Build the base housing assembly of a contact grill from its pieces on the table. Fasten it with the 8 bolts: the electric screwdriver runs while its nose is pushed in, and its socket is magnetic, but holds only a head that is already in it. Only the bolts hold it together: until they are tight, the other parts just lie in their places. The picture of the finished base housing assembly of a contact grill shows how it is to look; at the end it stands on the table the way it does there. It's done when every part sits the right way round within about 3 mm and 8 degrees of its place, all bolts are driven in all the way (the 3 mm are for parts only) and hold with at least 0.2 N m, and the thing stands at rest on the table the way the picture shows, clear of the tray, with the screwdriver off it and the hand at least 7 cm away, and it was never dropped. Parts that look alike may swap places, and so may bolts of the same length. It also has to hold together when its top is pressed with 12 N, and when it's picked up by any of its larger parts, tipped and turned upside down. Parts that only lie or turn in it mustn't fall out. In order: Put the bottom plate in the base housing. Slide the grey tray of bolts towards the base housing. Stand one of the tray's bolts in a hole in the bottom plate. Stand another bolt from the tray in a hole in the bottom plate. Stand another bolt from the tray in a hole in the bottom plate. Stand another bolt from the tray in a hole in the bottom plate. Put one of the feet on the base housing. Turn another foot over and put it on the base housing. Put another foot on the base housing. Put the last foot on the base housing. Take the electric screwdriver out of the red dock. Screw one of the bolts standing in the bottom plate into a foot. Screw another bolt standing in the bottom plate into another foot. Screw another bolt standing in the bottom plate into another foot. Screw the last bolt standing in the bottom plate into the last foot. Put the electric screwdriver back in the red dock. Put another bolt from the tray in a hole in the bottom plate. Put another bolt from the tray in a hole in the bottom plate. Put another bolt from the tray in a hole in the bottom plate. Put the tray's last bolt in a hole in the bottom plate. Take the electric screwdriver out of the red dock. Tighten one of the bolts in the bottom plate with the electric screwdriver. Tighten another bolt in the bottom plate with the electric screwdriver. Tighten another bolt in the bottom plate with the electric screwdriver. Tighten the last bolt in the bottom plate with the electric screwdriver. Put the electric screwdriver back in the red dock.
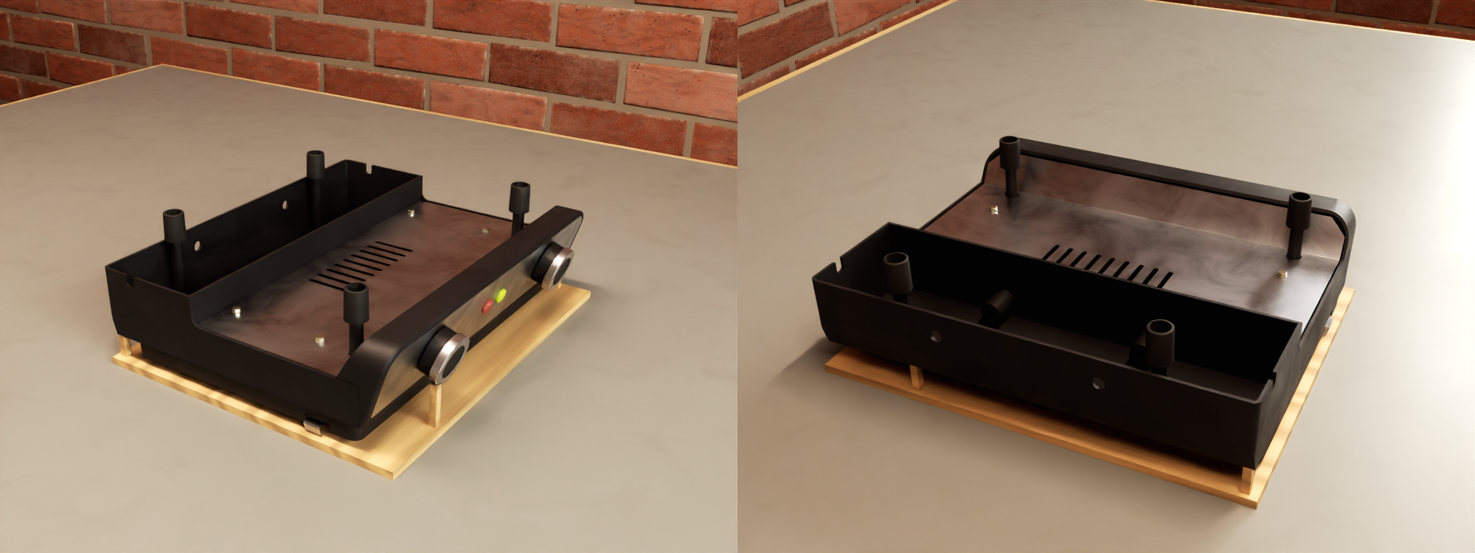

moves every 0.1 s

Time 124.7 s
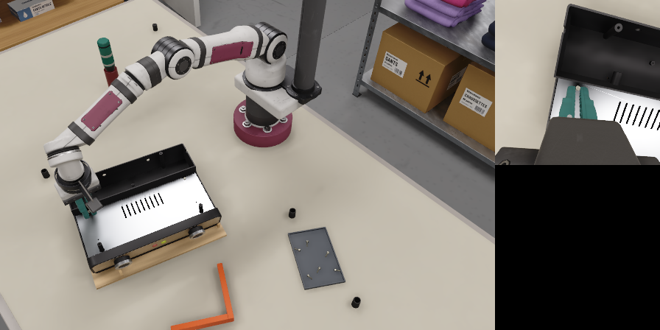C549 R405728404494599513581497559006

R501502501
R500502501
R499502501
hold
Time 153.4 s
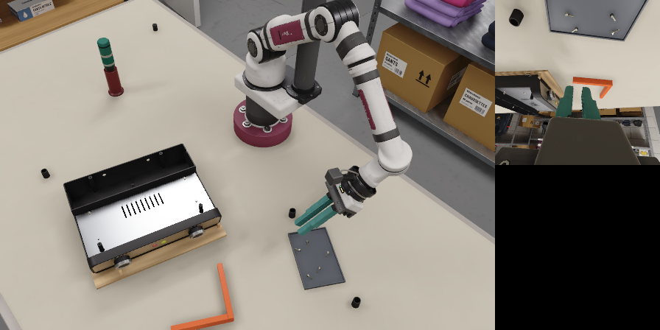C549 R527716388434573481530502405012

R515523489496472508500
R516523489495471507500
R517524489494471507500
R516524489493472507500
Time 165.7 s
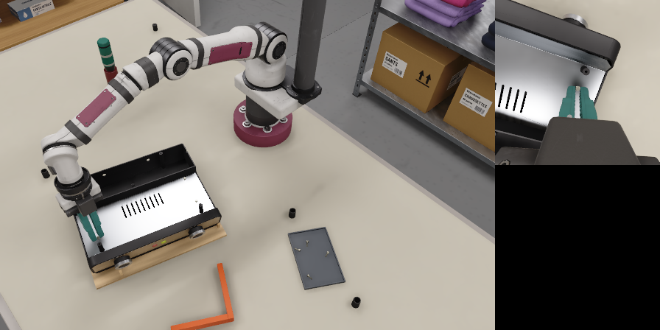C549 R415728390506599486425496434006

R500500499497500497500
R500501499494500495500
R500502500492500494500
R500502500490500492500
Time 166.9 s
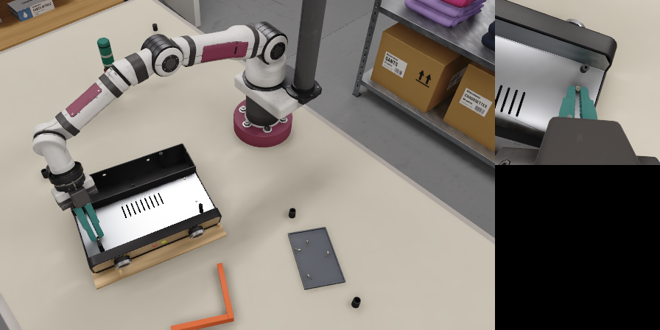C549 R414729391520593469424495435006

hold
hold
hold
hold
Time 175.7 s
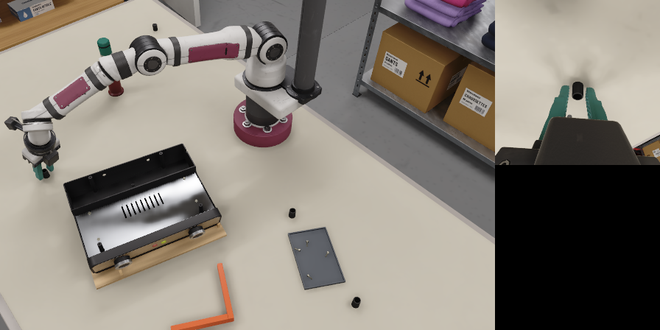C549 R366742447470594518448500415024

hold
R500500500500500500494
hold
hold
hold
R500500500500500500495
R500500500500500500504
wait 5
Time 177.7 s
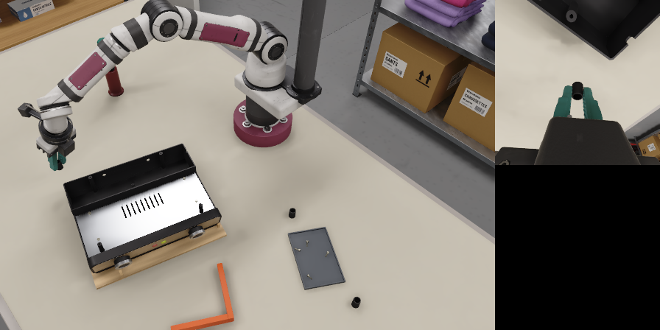C549 R384723438469593518448499415015

R545475479
R544475479
R541477480
R537481483
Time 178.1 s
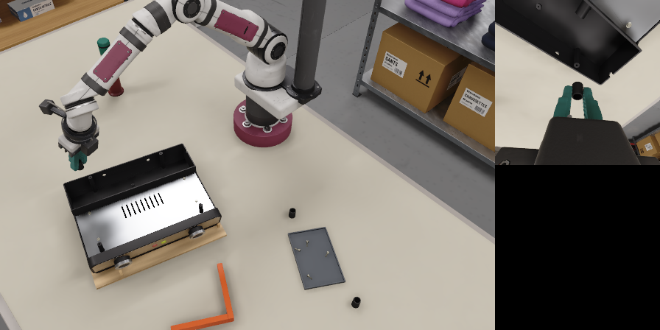C549 R401713430469593518448499415015

R526492488
R514505494
R505510498
R501506500
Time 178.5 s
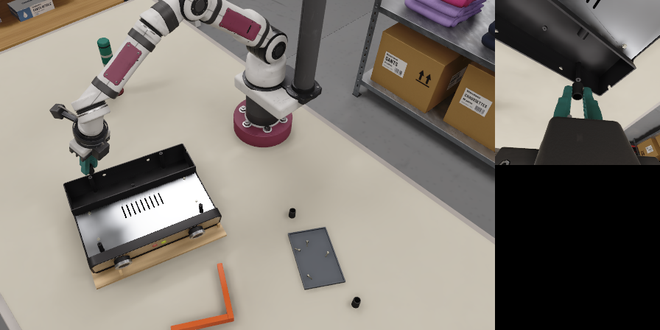C549 R406714428470594518448500415015

hold
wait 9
R500501500
R498505501
R495510502
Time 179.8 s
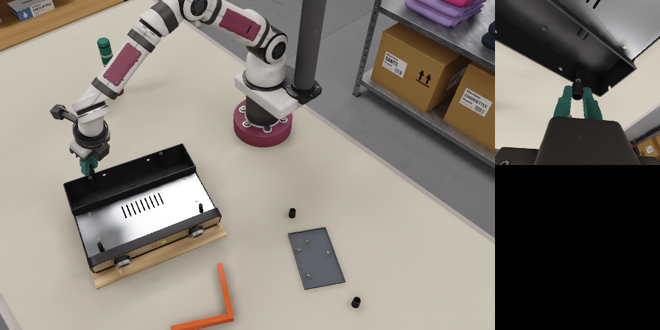C549 R406715428470594518448500415015

R494511503
R495510502
R497508501
R498506500
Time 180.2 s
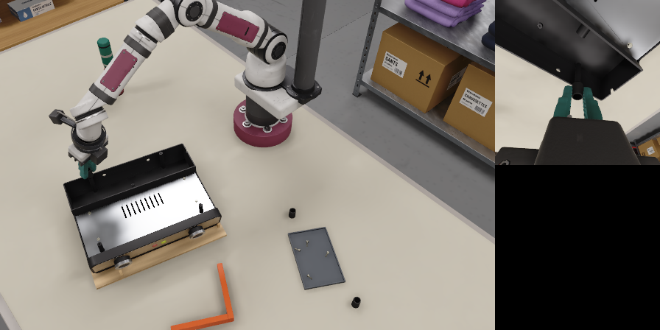C549 R404719429471594518448500415015

R499505500
R500504499
R501503500
hold
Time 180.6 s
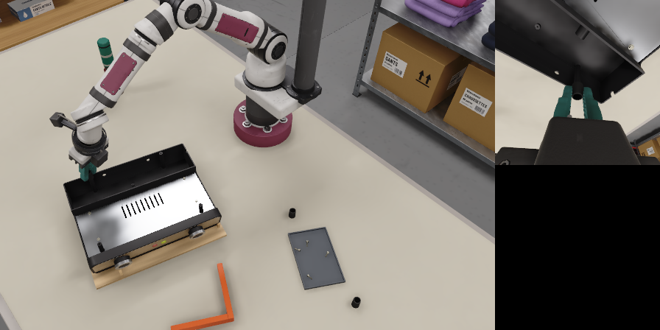C549 R403721429470594518448500415015

R500501500
hold
hold
hold
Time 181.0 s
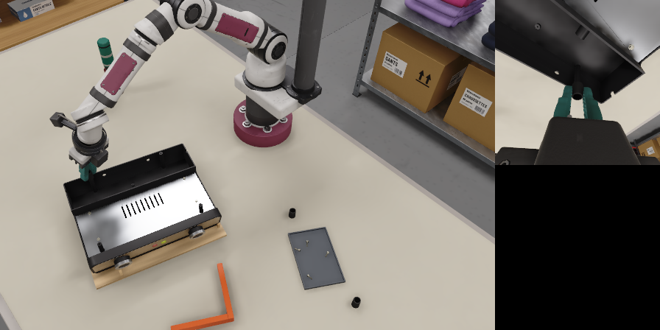C549 R403721429470594518448500415015

hold
hold
hold
R500501501
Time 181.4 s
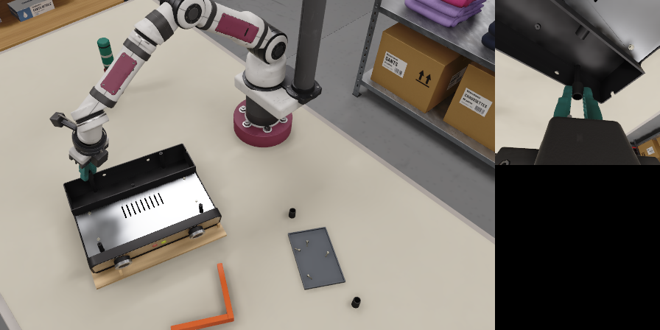C549 R403721429470594518448500415015

hold
hold
hold
hold
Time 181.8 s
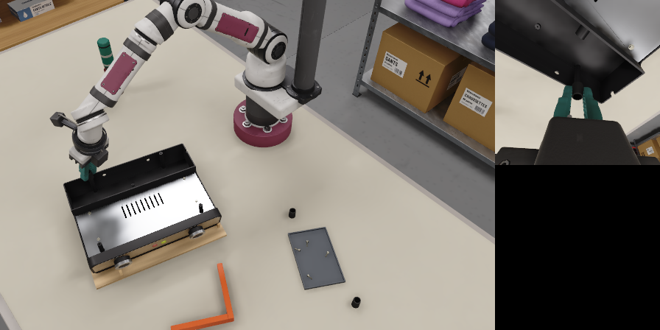C549 R403721429470594518448500415015

hold
hold
hold
hold
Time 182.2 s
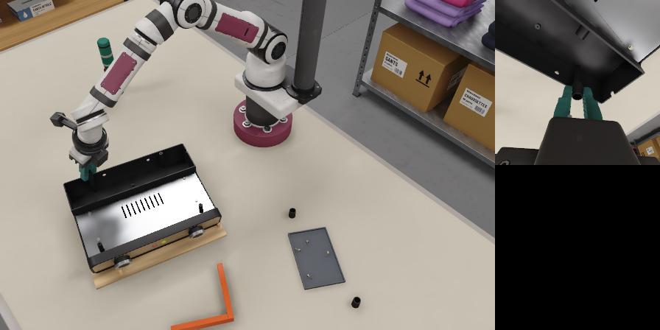C549 R403721429470594518448500415015

hold
hold
hold
hold
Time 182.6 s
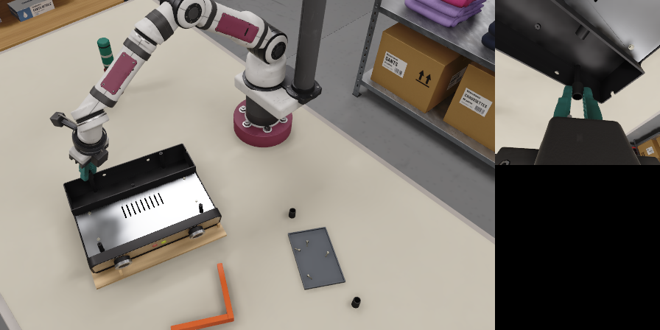C549 R403721429470594518448500415015

hold
hold
hold
hold
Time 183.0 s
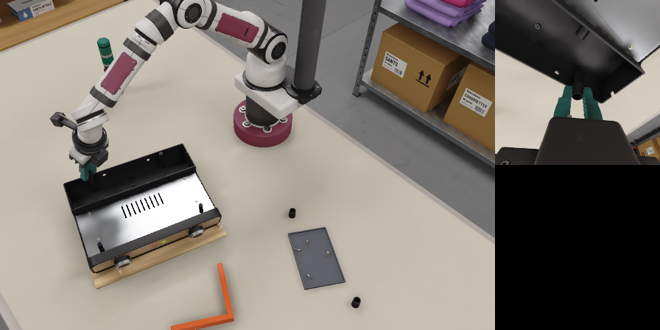C549 R403721429470594518448500415015

hold
hold
hold
hold
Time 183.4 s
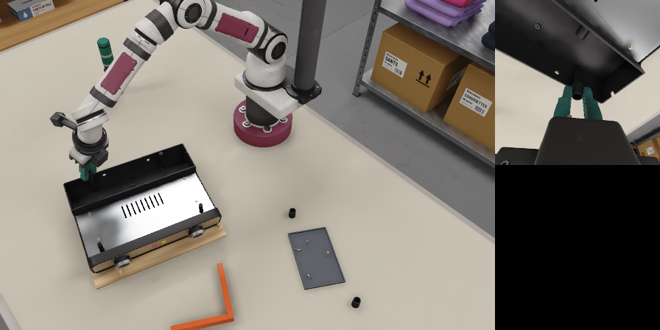C549 R403721429470594518448500415015

R501501501500500500515
R501501501500500500509
hold
R500500500
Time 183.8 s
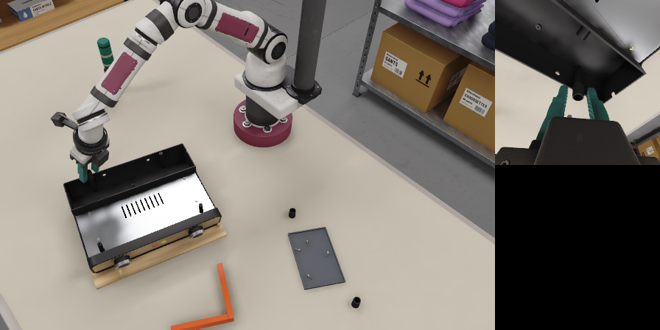C549 R404721429470594518448500415024

hold
hold
R500495500500502499500
R501486500499505499500
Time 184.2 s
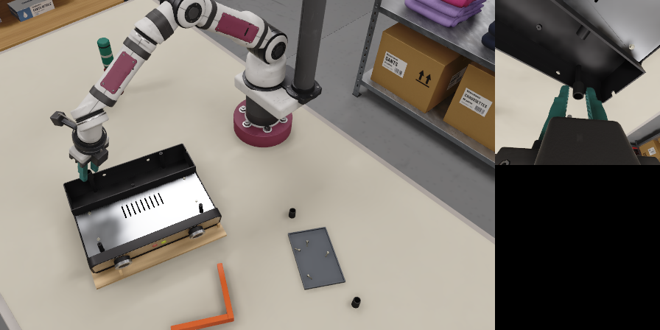C549 R404720429471594518446500416024

R500477505498509498500
R496470513497513496500
R491468523497517495500
R485468532496518495500
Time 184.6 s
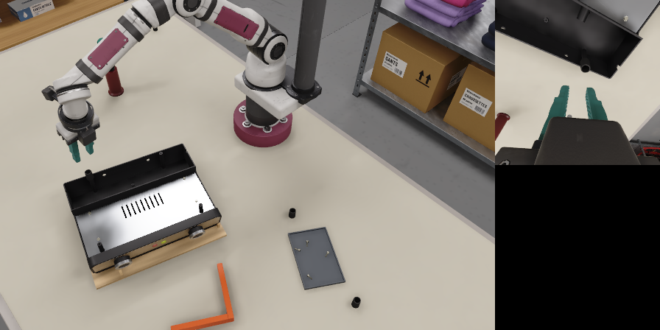C549 R401708435480596519431500428024

R482470538495519495506
R479469541495520496500
R478470541495520496500
R478471542495520497500
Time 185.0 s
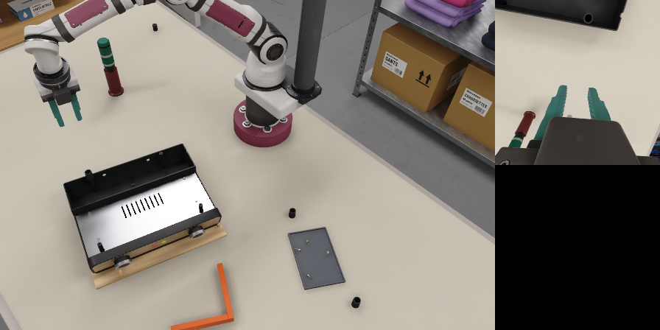C549 R393695451491598514414499449030

R479473543495520497500
R480474545494520497500
R482478547494521498500
R484482550494521499500
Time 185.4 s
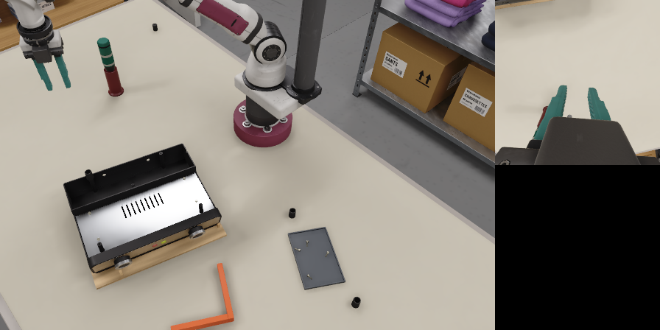C549 R385685470497600507403499477030

R487487552494520499500
R489492553494519499500
R490496554494519500500
R491499555494519500500
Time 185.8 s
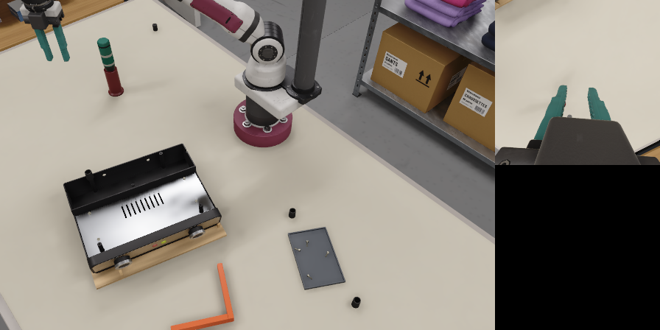C549 R380681491499600497400499504030

R493499555494520501500
R496499555495520501500
R499499556495519502500
R502500556494519502500
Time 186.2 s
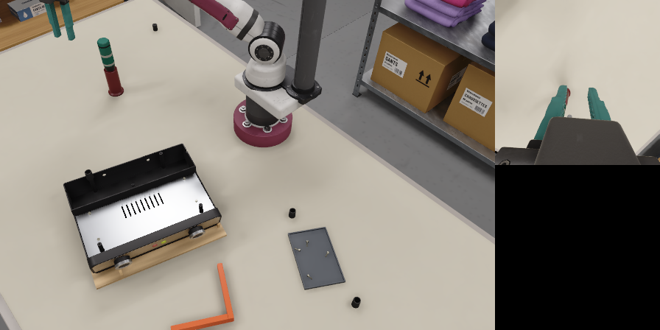C549 R379681514495599489405499531030

R504499555494520503500
R506498555495520503500
R508497554495519504500
R511497554495519504500
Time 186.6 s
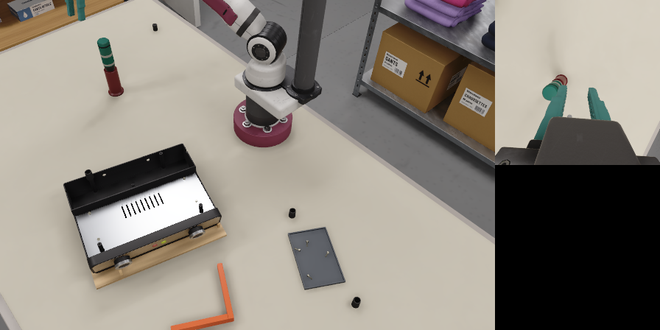C549 R381680536487598483418499557030

R513499554496519504500
R513503553496519504500
R514508553496519505500
R516513552497519505500
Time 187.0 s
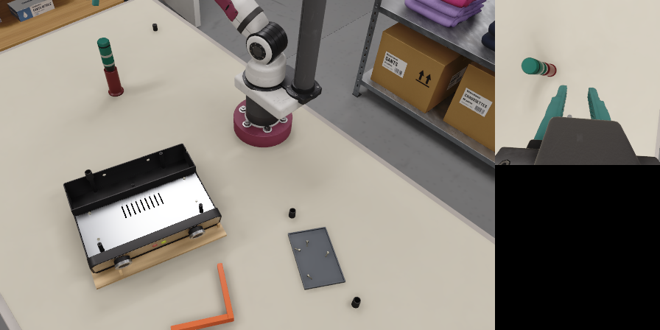C549 R387682558475595481436499577030

R518518550497520506500
R520523547497522506500
R521528544497522507500
R522532541498522507500
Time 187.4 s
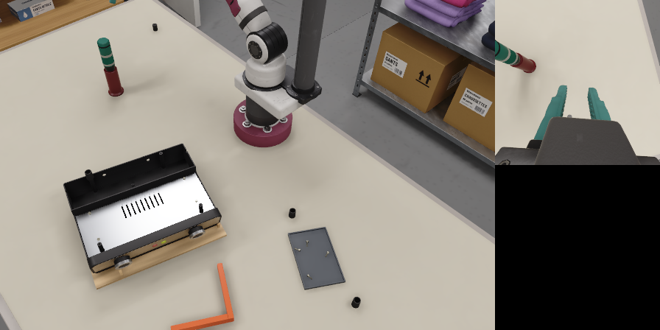C549 R395692577462591485462499592030

R523535539499521507500
R523536537500520506500
R523538537500520506500
R523539537500520506500
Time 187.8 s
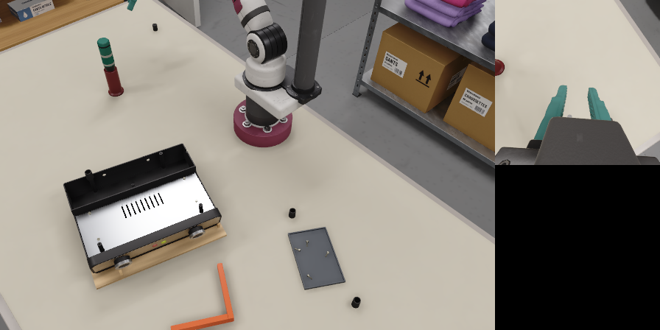C549 R404707593451587496490498599030

R524540537500520506500
R524540537501519506500
R523538535502519506500
R522535532502519506500
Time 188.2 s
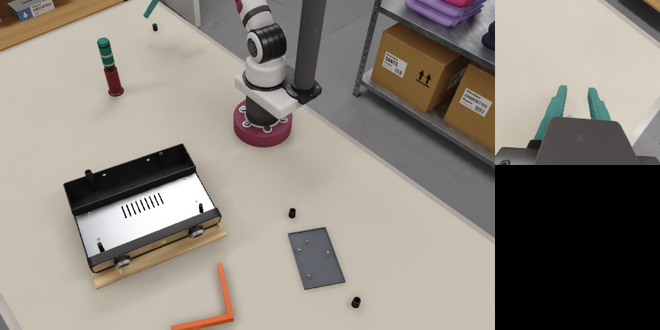C549 R414723607444582511517499599030

R518532526502516505500
R511528519502511503500
R504524511
R499520505
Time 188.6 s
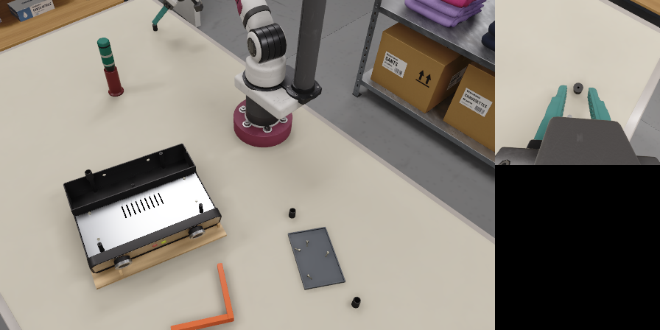C549 R418734614442579519530498595030

R497514502
hold
R499502500
hold
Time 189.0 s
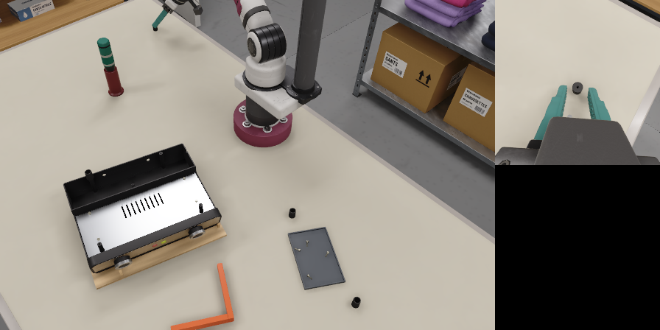C549 R417736615442579520530498595030

hold
hold
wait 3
R499502500
R497507501
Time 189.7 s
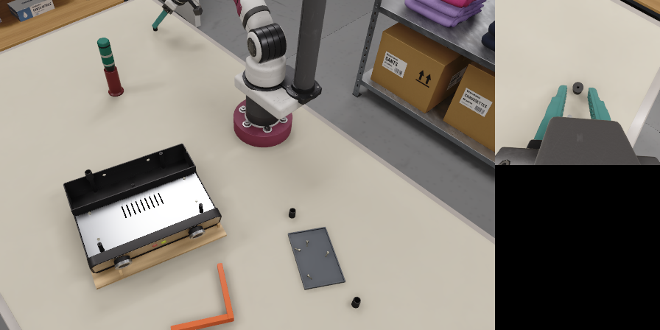C549 R417737615443579520530498595030

R496510501
R496510501
R497509501
R497508501
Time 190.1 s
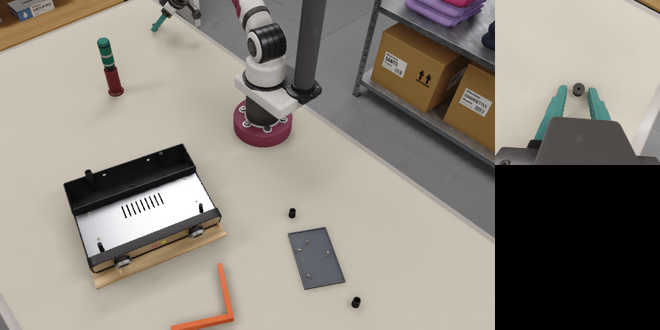C549 R415741615443580520530498595030

R498505501
R499502501
hold
hold
R500500500500501500494
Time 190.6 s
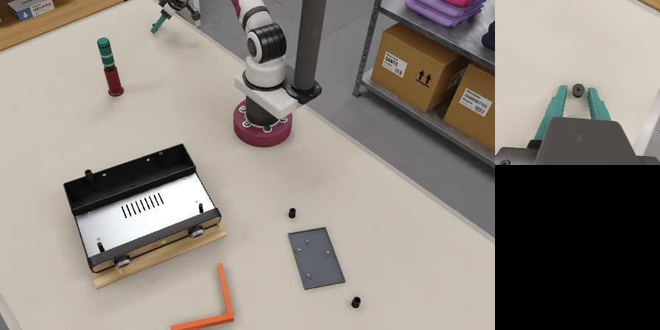C549 R415742615443579520530498595030

hold
R500500500500500500494
R500500500500500500494
R500500500500500500494
